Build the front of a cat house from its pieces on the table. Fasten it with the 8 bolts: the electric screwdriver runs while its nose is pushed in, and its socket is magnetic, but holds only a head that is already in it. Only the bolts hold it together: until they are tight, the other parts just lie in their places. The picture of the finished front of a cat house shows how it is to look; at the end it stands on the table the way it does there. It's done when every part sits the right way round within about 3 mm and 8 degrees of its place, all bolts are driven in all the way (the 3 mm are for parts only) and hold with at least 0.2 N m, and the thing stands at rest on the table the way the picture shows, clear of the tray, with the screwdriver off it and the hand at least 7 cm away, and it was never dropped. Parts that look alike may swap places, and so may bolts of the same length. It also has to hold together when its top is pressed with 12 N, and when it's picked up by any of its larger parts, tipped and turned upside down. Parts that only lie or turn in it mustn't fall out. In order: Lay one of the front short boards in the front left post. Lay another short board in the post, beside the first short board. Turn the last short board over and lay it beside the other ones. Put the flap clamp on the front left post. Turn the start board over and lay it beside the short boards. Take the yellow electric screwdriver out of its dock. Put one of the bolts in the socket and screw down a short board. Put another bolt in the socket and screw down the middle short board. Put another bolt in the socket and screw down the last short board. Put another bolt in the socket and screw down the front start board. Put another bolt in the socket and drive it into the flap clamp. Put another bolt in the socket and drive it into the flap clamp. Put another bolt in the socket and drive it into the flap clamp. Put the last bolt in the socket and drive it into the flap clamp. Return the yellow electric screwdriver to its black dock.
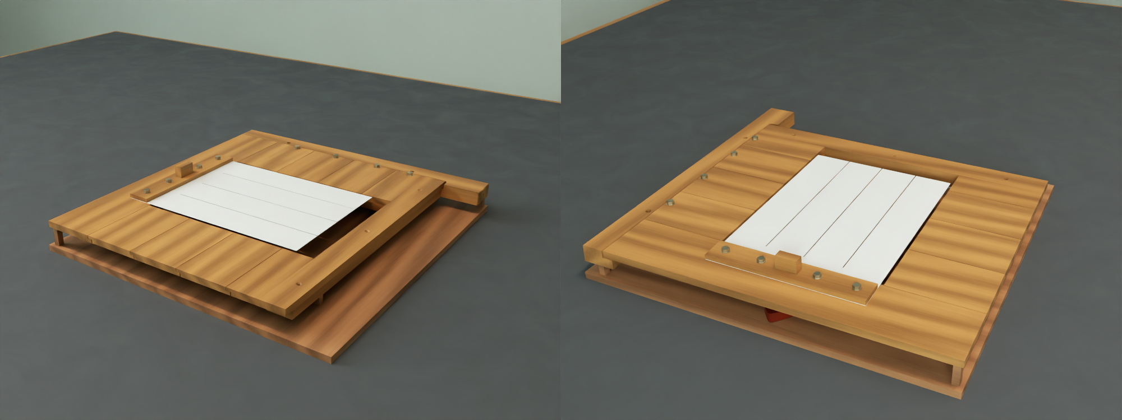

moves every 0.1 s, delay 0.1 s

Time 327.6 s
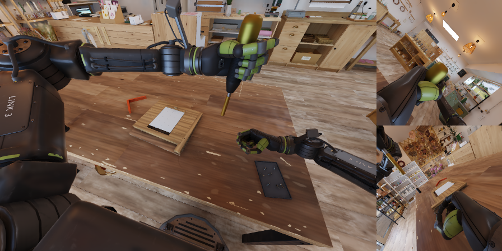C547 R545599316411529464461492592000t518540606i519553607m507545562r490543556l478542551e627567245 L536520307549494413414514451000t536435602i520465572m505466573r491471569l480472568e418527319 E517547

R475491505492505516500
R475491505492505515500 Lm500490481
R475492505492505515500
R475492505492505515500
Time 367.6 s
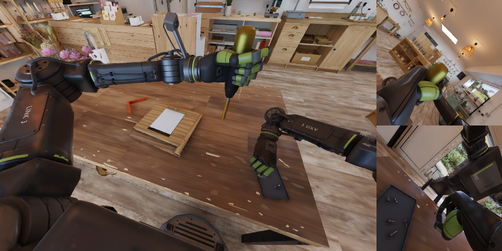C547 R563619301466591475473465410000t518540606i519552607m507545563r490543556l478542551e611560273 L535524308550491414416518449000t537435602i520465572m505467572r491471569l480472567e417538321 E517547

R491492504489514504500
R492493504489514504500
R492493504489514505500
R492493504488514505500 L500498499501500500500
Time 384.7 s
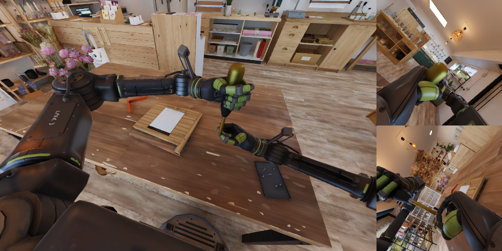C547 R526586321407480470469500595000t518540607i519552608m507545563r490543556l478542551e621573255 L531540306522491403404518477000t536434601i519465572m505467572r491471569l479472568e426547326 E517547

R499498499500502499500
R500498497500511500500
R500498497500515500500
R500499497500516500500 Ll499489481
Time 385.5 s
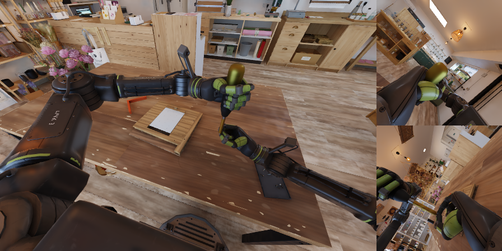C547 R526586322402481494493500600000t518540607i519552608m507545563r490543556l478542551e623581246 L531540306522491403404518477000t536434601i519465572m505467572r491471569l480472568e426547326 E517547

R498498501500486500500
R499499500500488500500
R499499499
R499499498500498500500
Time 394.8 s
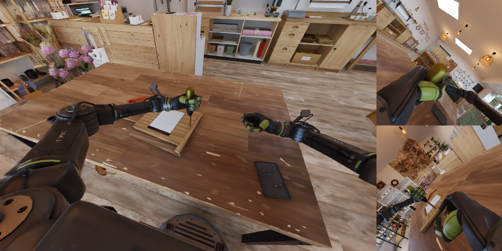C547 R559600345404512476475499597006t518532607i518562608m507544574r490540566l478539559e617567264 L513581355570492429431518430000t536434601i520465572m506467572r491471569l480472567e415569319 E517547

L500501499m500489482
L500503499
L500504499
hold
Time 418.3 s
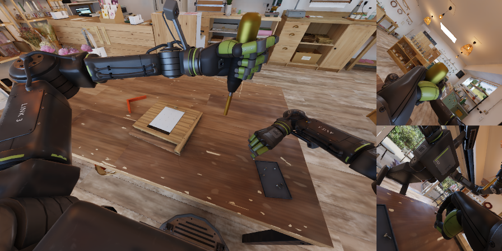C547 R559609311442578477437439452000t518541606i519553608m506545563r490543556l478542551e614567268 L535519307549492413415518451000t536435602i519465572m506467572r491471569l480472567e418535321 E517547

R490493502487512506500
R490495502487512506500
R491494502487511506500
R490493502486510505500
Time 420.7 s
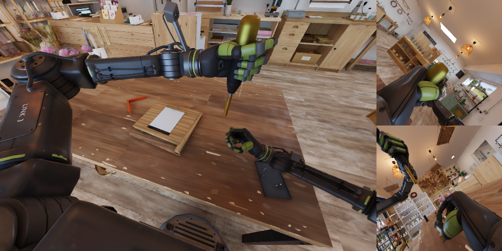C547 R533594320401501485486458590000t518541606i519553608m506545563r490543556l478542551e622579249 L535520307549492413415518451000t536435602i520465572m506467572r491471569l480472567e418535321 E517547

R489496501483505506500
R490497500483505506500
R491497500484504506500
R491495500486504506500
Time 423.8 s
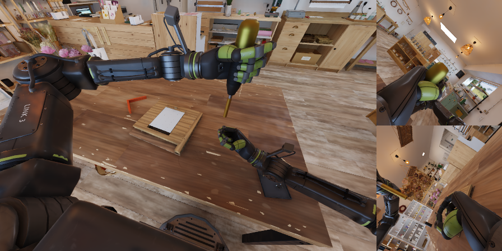C547 R526589322402481498498499600000t518541606i519553608m506545563r490543556l478542551e622582246 L535522307549492413415518451000t537435602i520465572m506467572r491471569l479472567e418536321 E517547

R499499501502486501500 L499529500
R499499501502484500500 L499530500
R499499500503485500500 L499524499
R499499500503486500500 L499516498
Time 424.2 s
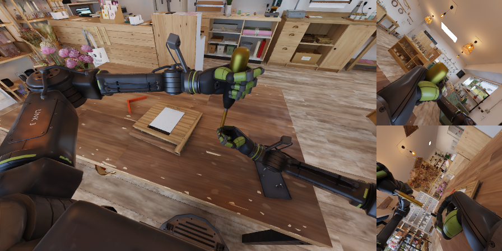C547 R526589321404480479479496598000t518541606i519553608m506545563r490543556l478542551e621575254 L535534308549492413415518450000t536435602i520465572m506467572r491471569l479472567e418544322 E517547

R499498499502490500500 L500509498l500488480
R499498499501494500500 L500504498
R500499499 L500501498
R500499499500499500500 Ll499489480
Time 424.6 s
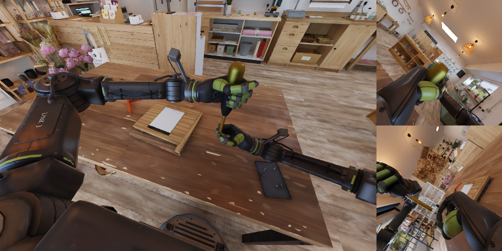C547 R526589321409481464465493593000t518541606i519553608m506545563r490543556l478542551e618572261 L535540308549492413415518451000t536435602i520465572m506467572r491471569l480472567e418547322 E517547

hold
Lr499486481
Re500507498 Ll499489481
hold
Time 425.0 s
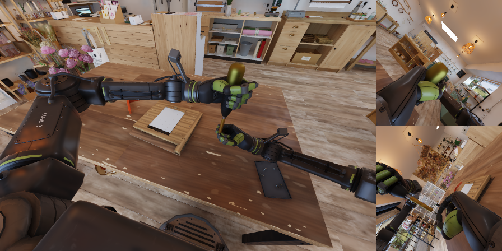C547 R526589321409481463464493593000t518541606i519553608m506545563r490543556l478542551e618571261 L535540307549492413415518451000t536435602i520465572m506467572r491471569l480472567e418547323 E517547

hold
hold
Lm499489482
hold
hold
Ll498489481
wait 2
Lm500489482
Li502492481l499489481
Lr498487480
hold
R500498499
R500496499
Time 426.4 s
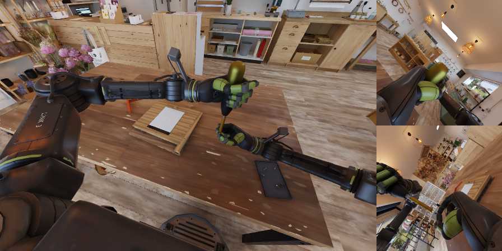C547 R526588321409481463464493593000t518541606i519553608m506545563r490543556l478542551e618572260 L535539307549492413415518451000t536435602i520465572m505467572r491471569l479472567e418547323 E517547

R500494500
R500494500
R501496499
R500497499
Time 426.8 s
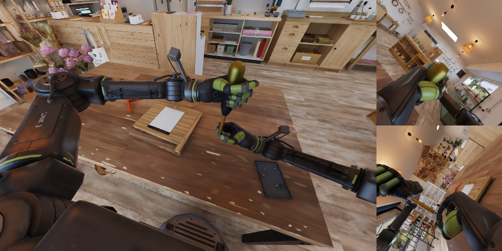C547 R526587321409481463464493593000t518541606i519553608m506545563r490543556l478542551e618572260 L535539307549492413415518451000t536435602i520465572m505467572r491471569l479472567e418547323 E517547

hold
R499498499
R500498499
R500497499
R500498499500498500500
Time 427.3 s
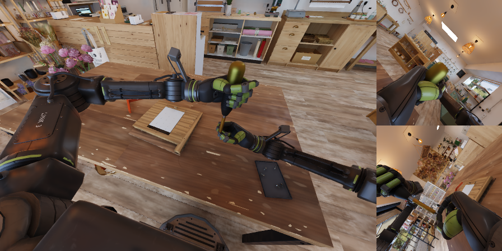C547 R526586321409481463464494593000t518541606i519553608m506545563r490543556l478542551e619571260 L535539307549492413415518451000t536435602i520465572m505467572r491471569l479472567e418547323 E517547

R499498500500493500500 Lt498493496
R499499500500490500500
R499498500500488500500
hold
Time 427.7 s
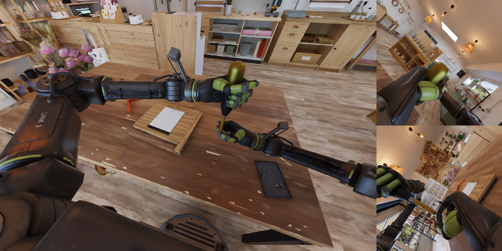C547 R526586321413480456456494590000t518541606i519553608m506545563r490543556l478542551e617570264 L535539308549492413415518451000t537435602i520465572m505467572r491471569l479472567e418547323 E517547

R500499498501503500500 Lr499487480
R500499497500512500500
R500498497500515500500
R501498498500516500500 Lt497493495m500489482
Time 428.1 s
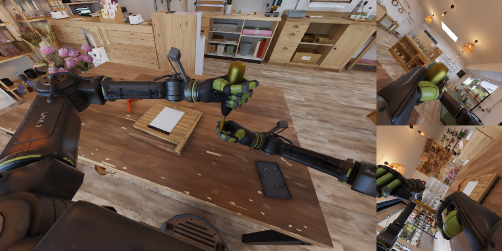C547 R526586321412481457457494590000t518541606i519553608m506545563r490543556l478542551e617570262 L535539307549492413415518451000t537435602i520465572m505467572r491471569l479472567e418547322 E517547

R500499499500517500500
R500499499500511500500
R500499499500499500500
R499498500500490500500
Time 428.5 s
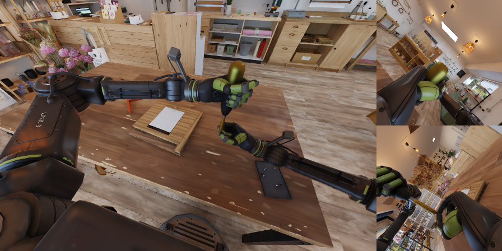C547 R526585322405481477477494597000t518541606i519553608m506545563r490543556l478542551e621574254 L535539308549492413415518451000t537434601i520465572m506467572r491471569l479472567e418547323 E517547

R499499501500486500500
R499499500500488500500 Li502492482
R499498499500493500500
Ll499488481
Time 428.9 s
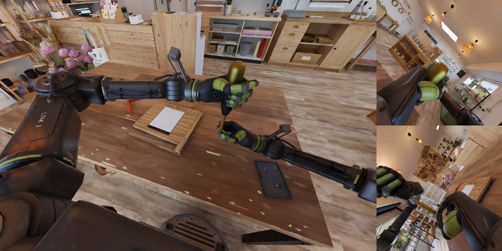C547 R526585321410480462462494592000t517541606i519553608m506545563r490543556l478542551e618571260 L535539308549492413415518451000t536434601i520465572m506467572r491471569l479472567e418547322 E517547

R500498498501500500500 Lt497493497
hold
R499499499
Re499515493
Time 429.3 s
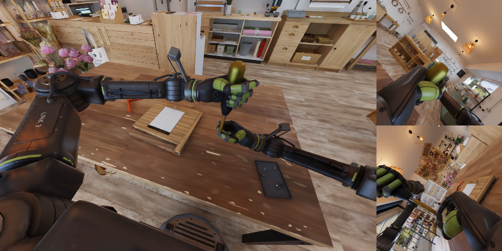C547 R526585321410480460460493592000t517541606i519553608m506545563r490543556l478542551e618571261 L535539307549492413415518451000t537435602i520465572m506467572r491471569l480472567e418547323 E517547

hold
hold
R500499499
Ll499489481
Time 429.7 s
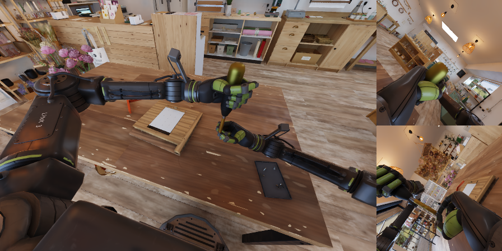C547 R526586321410481460460493592000t517541606i519553608m506545563r490543556l478542551e618575259 L535540307549492413415518451000t537435603i520465572m506467572r491471569l480472567e418547323 E517547

Lt497492495
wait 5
Lt498492494l498489481
hold
hold
hold
hold
Lt497493496
Li501492482r498487481l499489481
hold
hold
hold
R500499499
Rt500502499i500499499
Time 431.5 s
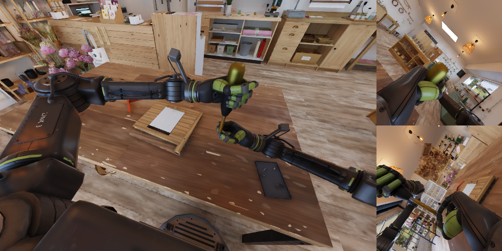C547 R526586321410480460461493592000t517541606i519553608m506545563r490543556l478542551e618575259 L535540307549492413415518451000t536434601i519465572m506467572r491471569l479472567e418547323 E517547

Rt500499500i500501500
Rt500497500i500503500
Rt500495500i500505500
Rt500493501i499507500m500499504r500499504l500499503 Lt497493496i502492482
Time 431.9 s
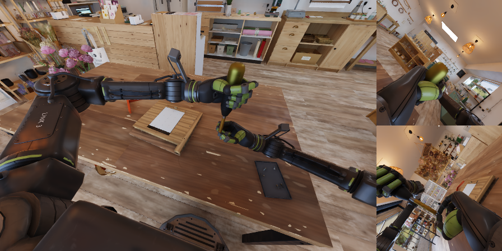C547 R526586321410480460461493592000t517539606i519555608m506545563r490543556l478542551e618575259 L535540307549492413415518451000t536435601i519465572m505467572r491471569l479472567e418547323 E517547

Rt500494500m500498507
Rm500498507r500498507l501498506
Rm500500506l500499503
R501501500m500500505r500500503 Lr499487480
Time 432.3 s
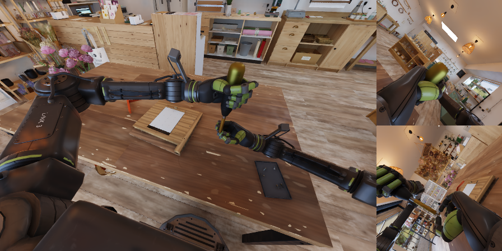C547 R526586321410481460461493592005t517533606i518561608m506543570r490541562l479540555e618575259 L535540307549492413415518451000t536435602i519465572m506467572r491471569l479472567e418547323 E517547

R504502501r500500502l500500502
R509505506500500499500r500500502
R513507512501500498500
R515509522502501497500r500500502l500500502 L498499501501499500500
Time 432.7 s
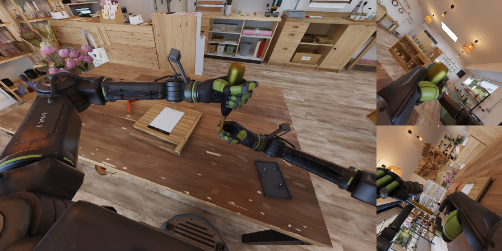C547 R529588323410481460461493592005t517532606i518561608m506543574r490541565l478540558e618575260 L535540307549492413415518451000t536435602i519465572m506467572r491471569l479472567e418547323 E517547

R514510531504502494500 L495499504
R513510541505503491500l500499501 L490505511501498500500
R512508546505504490500 L484512518501496501500
R513507549503505490500 L478520524501494501500
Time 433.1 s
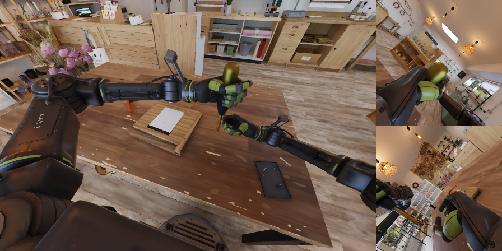C547 R535593338408492462463492592005t517532606i518561608m506543574r490541566l478539559e613574267 L532542311551492414416518448000t536435602i519465572m506467572r491471569l479472567e416548322 E517547

R514507549502506489500 L475526528501494501500
R514507545500507489500 L475529530501494500500
R515507540498507491500 L475530530501493500500
R513506529498506493500 L476530529501493501500t498494496
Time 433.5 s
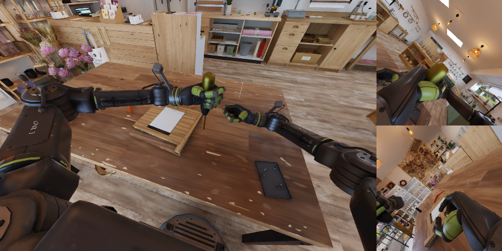C547 R541597359405507470470496595005t517532606i518561608m506543574r490541566l478539559e601572279 L523554324559492420422518441000t536435602i519465572m506467572r491471569l479472567e409552318 E517547

R508504517499505495500 L476529529501494501500
R505501507 L477528528501494501500
L478528527500494501500
L483526521500495500500
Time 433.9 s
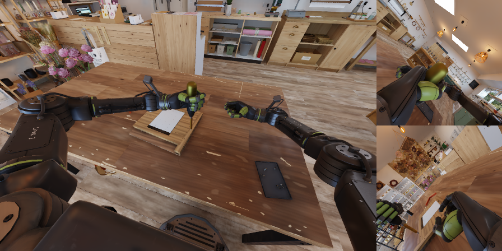C547 R544599366404513475475499597005t517532606i518561608m506543574r490541566l478539559e594572284 L512567337567493426428518433000t537435601i520465572m506467572r491471569l479472567e404558315 E517547

L488523514501497500500
L494516506501498501500
L499509502
L501503499r498487481
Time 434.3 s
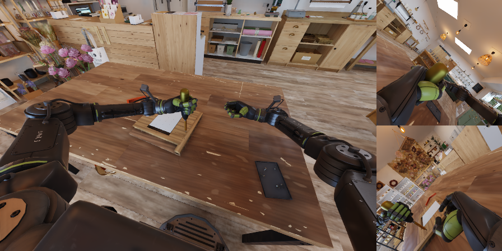C547 R544599366404512475475499597005t517532606i518561608m506543574r490541566l478539559e594572283 L508576343570492429431517430000t537435601i520465572m506467572r491471569l479472567e404562314 E517547

hold
hold
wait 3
Lt497493497
hold
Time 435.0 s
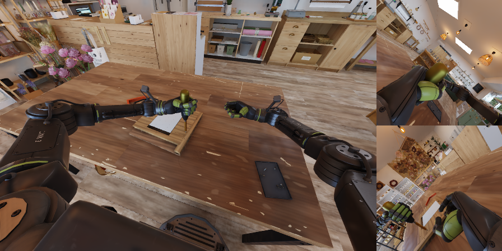C547 R544599366404512475475499597005t517532606i518561608m506543574r490541566l478539559e594572284 L508577343570492429431517430000t536435601i520465572m506467572r491471569l479472567e404563314 E517547

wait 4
Lt497493495
hold
hold
L501500499
L501502499
